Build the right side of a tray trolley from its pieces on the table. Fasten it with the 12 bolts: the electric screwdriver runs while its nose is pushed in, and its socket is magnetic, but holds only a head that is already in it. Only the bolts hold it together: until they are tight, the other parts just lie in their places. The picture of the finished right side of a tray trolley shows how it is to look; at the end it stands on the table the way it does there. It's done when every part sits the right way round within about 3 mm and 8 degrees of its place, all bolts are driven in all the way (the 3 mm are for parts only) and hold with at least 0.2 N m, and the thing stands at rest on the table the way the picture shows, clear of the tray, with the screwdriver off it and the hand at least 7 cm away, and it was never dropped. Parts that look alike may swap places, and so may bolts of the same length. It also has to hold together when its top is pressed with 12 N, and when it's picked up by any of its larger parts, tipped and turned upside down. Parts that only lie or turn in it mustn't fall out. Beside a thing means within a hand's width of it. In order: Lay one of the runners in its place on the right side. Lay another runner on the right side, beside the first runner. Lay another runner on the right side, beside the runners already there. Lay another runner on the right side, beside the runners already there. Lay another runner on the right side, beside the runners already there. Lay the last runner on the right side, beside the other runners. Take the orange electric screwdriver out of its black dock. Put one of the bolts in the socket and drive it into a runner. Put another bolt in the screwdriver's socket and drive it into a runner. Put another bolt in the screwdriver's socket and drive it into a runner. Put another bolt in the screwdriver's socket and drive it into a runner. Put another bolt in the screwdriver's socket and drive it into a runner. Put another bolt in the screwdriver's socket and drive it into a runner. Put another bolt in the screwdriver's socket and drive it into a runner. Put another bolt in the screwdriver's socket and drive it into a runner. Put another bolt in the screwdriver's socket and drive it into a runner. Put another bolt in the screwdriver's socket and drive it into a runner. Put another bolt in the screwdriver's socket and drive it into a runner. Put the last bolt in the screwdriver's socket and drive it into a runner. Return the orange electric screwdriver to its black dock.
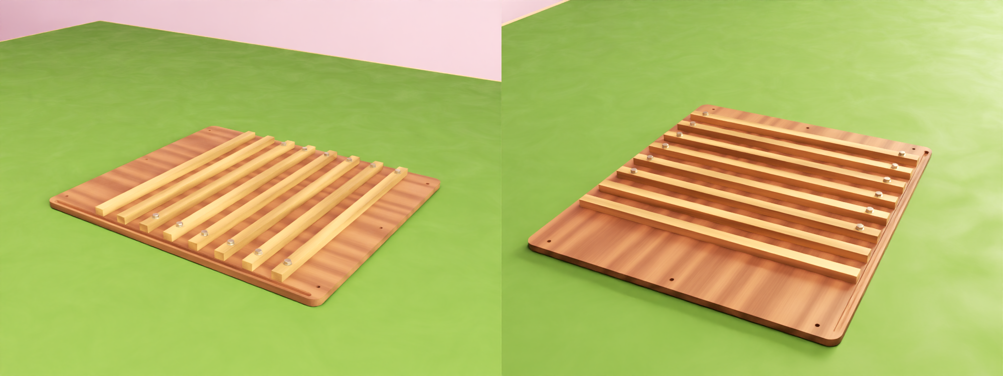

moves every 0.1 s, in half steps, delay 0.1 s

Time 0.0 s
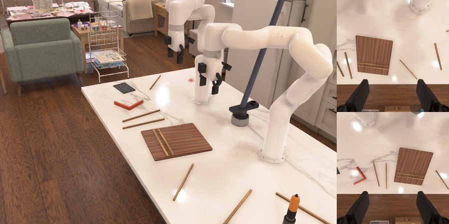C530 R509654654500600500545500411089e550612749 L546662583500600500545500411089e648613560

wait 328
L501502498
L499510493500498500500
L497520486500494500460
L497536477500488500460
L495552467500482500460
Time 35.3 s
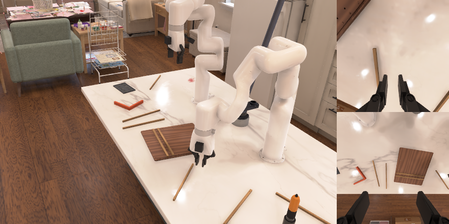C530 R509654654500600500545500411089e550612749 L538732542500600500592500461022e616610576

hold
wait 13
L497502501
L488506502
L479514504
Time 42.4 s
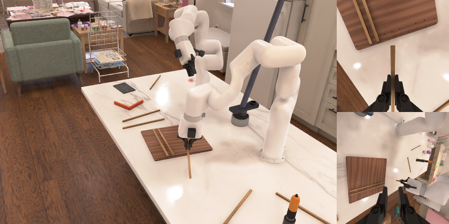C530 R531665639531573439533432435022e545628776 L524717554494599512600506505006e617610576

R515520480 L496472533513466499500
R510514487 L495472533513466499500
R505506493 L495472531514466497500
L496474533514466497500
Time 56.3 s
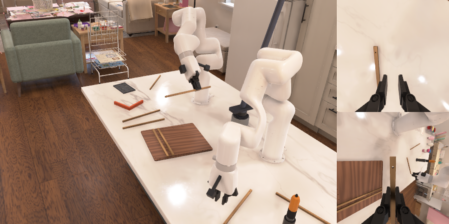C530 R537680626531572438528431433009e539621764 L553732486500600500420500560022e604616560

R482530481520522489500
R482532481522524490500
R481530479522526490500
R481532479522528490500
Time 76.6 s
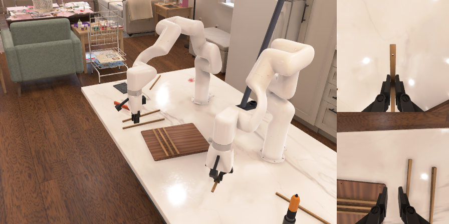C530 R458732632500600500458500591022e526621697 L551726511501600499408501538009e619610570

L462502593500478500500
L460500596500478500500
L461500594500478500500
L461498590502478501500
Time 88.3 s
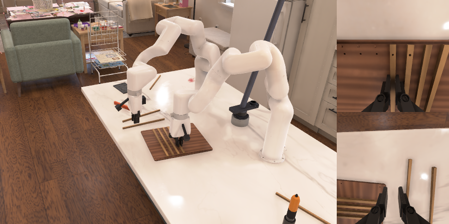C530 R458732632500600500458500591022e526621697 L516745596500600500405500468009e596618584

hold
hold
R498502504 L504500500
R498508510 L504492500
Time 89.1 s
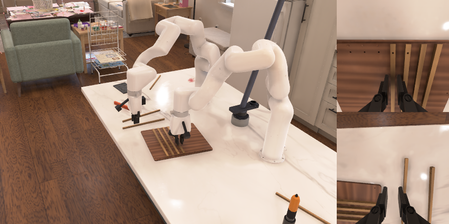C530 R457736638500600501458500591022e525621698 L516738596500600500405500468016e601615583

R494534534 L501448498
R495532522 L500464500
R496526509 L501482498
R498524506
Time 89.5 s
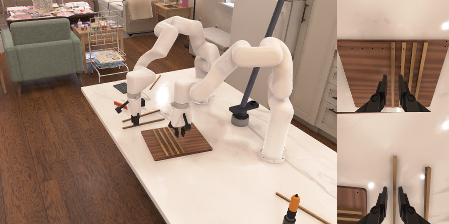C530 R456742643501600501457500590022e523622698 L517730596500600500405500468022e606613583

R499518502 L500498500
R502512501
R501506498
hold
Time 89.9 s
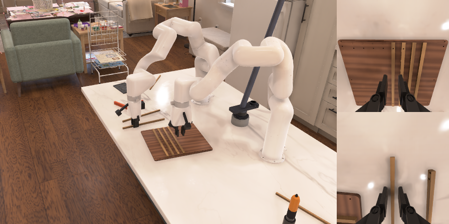C530 R456746644501600501457500590022e522624697 L516728596500600500405500468022e606613583

hold
R500500500500500500478
hold
hold
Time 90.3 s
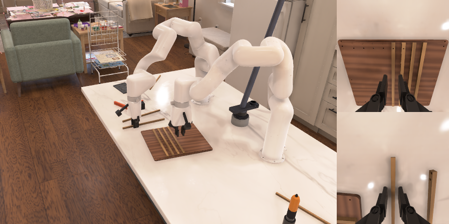C530 R456747644501600501457500590021e522624697 L516728596500600500405500468022e606613583

hold
hold
hold
hold
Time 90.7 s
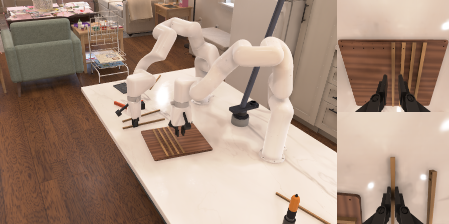C530 R456747644501600501457500590007e522624697 L516728596500600500405500468022e606613583

hold
hold
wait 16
L502496501502494501500
L506484501507478499500
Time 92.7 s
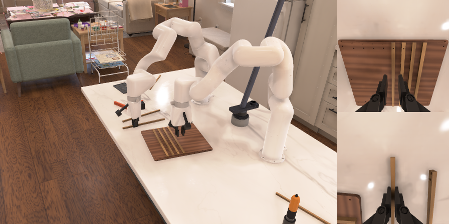C530 R456747644501600501457500590006e522624697 L517728596500600500405500468022e606613583

L513464499516456498500
L519446502526434496500
L525434509535418494500
L528420516543406490500
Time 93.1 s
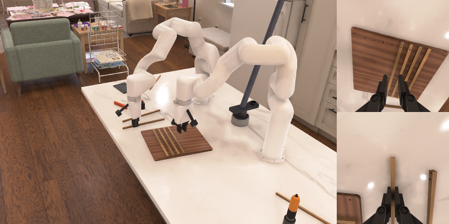C530 R456747644501600501457500590006e522624697 L520720597499599514424509435022e616610581

L524408521549400488500e584490502
L521404527553404484500
L518402529555410483500e581500524
L510404526555418483500
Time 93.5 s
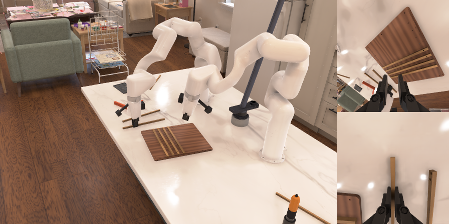C530 R456747644501600501457500590006e522624697 L524703601489591540477537410022e630609581

L507416525550434485500e562508533
L503434519540450487500
L501452513529468493500e529508523
L499476506517482496500
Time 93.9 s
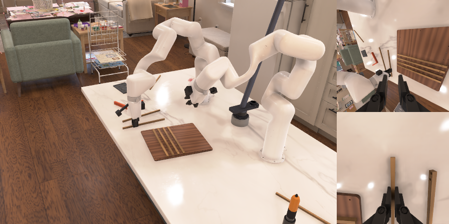C530 R456747644501600501457500590006e522624697 L526685606471575560525566429022e644610587

L499492502
hold
hold
hold
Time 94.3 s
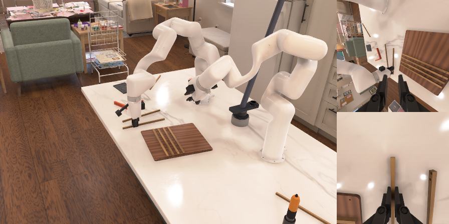C530 R456747644501600501457500590006e522624697 L526682606468571563532571437022e646611589

L500500500
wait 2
R500494500
R500488500
R500478500
R502468501
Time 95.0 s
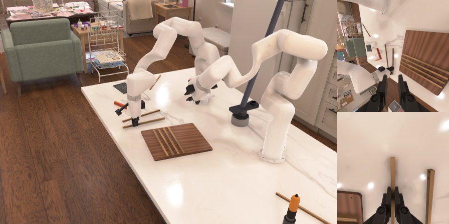C530 R456745644501600501457500590006e522623698 L526682606468571563531571437022e646611589

R500454500
R501442498
R505434493496500498500
R512432488491500496500
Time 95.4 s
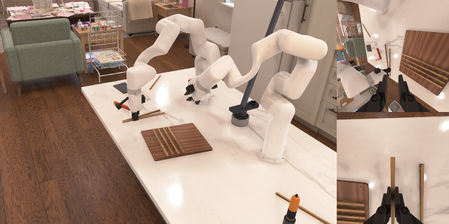C530 R456732644500600499457501590006e527619702 L526682606468571563531571437022e646611589

R524432480488500493500
R535436469483498488500
R543438456477498488500
R550438450471500485500
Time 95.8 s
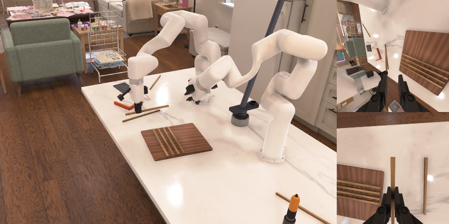C530 R462720639506599489456512589006e532615706 L526682606468571563531571437022e646611589

R560440443469500482500
R560440441469498482500
R557440444468498484500
R557436444466498483500
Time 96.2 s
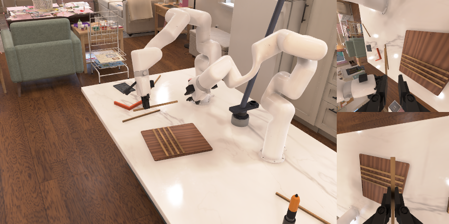C530 R474707626517593468459537583006e538612711 L526682606468571563531571437022e646611589

R556438446468500484500
R557440449468500484500
R555452448471498485500
R548464449475498487500
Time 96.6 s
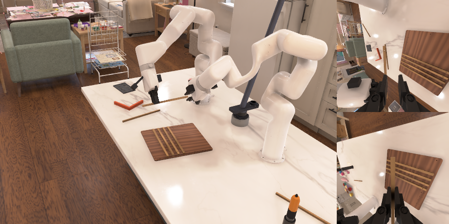C530 R487694615527580447464559572006e544610715 L526682606468571563531571437022e646611589

R541480457481500489500
R529490464486502492500
R519500476493500497500
R512506483496500498500
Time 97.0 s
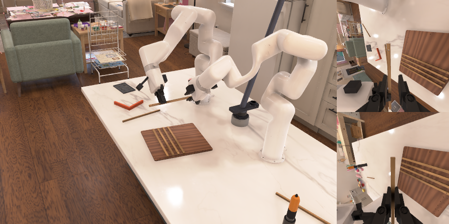C530 R495690606533571438468570563006e545610715 L526682606468571563531571437022e646611589

R503506493
R503506497
hold
R500500500
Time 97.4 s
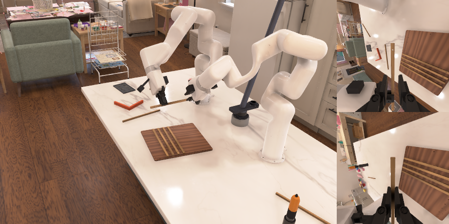C530 R496691605533571437468571563006e545610714 L526682606468571563531571437022e646611589

hold
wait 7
L499500502
L498504506
L493512510
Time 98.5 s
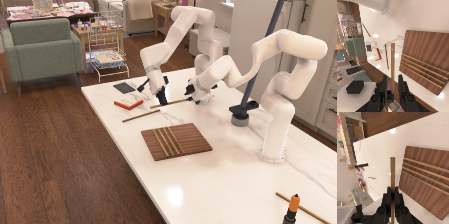C530 R495691605533571437468571563006e545610714 L526682607468571563532571437022e646611589

L490522518
L489526521
L488528523
L487524520
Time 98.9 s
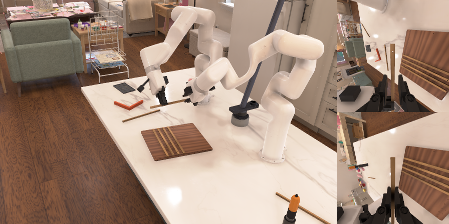C530 R495691605533571437468571563006e545610714 L523687611468571563531571436022e642610588

L488518517
L492512514
L496510509
L498506504
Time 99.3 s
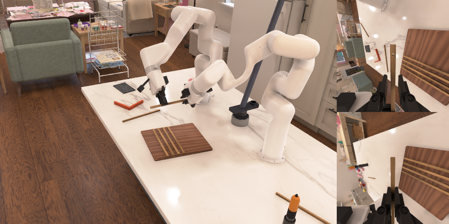C530 R495691605533571437468571563006e545610714 L522690614468571563531571436022e639609587

hold
hold
L500500500500500500478
hold
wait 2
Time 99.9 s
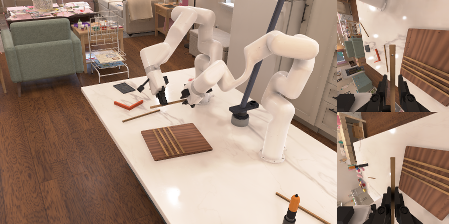C530 R495691605533571437468571563006e545610714 L521691614468571563531571437018e639609587

hold
hold
hold
hold
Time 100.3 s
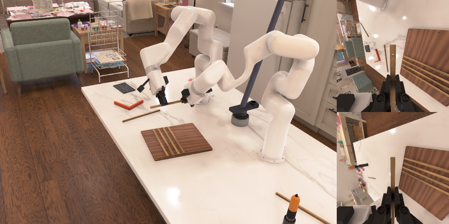C530 R495691605533571437468571563006e545610714 L521691614468571563531571437009e639609587

hold
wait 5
R500500500500500500516
hold
hold
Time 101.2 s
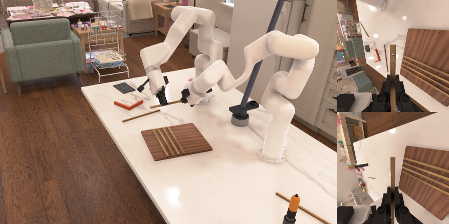C530 R495691605533571437468571563007e545610714 L521691614468571563531571437009e639609587

hold
hold
hold
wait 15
R498494506
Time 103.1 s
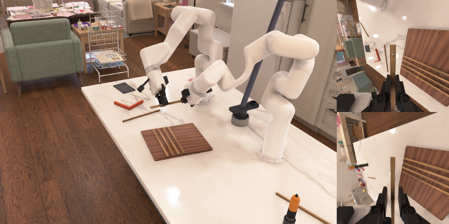C530 R495691605533571437468571563022e545610714 L521691614468571563531571437009e639609587

R495488511
R487476520
R485468530
R472464545503500503500
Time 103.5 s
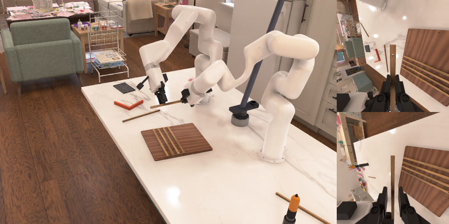C530 R493686609532571437468571563022e547610717 L521691614468571563531571437009e639609587

R468476554509498504500
R462496558514498508500
R457518558518496510500
R453544558523496512500
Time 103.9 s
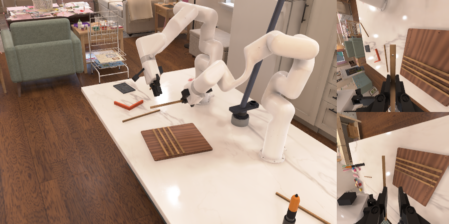C530 R487684619529576443464564567022e549609719 L521691614468571563531571437009e639609587

R448564554528496516500
R450572550530496517500
R448576554531496518500
R447574558531496518500
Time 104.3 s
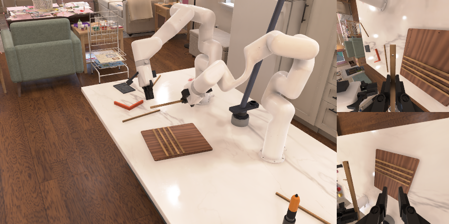C530 R474699633520590462455543578022e543610717 L521691614468571563531571436009e639609587

R449574557531496518500
R448576556531496518500
R448572554531494518500
R453572549528496516500
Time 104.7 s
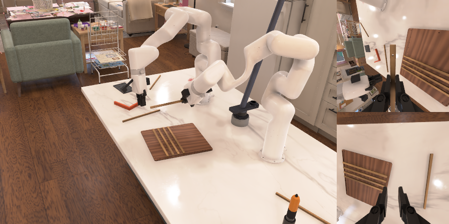C530 R463715645510598484448518584022e536613712 L521691614468571563531571437009e639609587

R456570542524496515500
R469564532519496511500
R477552523514498508500
R488538512508500506500
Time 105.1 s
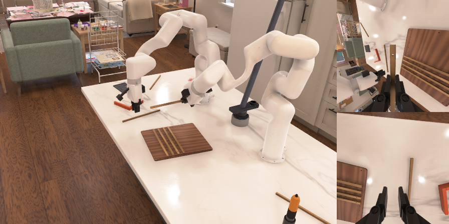C530 R456728652502600499446502584022e529616708 L521691614468571563531571437009e639609587

R498526506
R500512500
hold
hold
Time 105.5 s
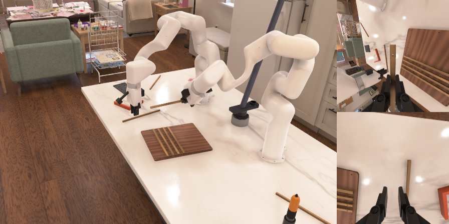C530 R455732653501600500446500584022e528617707 L521691614468571563531571437009e639609587

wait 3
L500502500
L503508499496508498500
L506522496492518494500
L508534491485528494500
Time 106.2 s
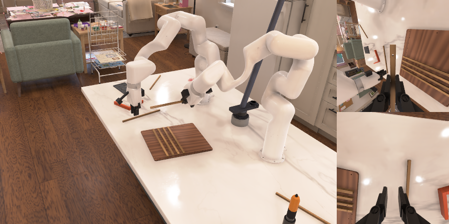C530 R455732653501600500446500584022e528617707 L522693614473573563529568433009e636609586

L510544487481540494500e448496475
L512554483475552493500
L513564480467564495500
L513568475461576500500
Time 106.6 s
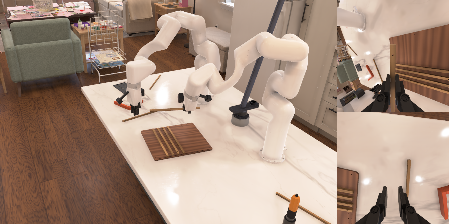C530 R455732653501600500446500584022e528617707 L525704610498584554503554416009e623609581

L509574469456590507500
L502578466454600515500e440512502
L495574465457602523500
L491566470464596528500
